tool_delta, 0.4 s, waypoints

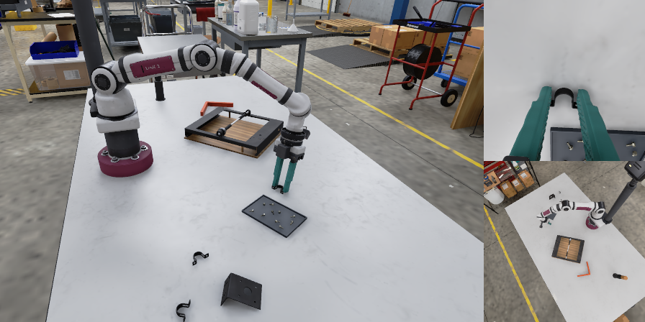R 124 562 789, -15 98 -15, 72 0 -70, 29. Camera 575, 1 52 86, 100 -1 0

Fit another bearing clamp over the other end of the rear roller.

R500500499500500500492
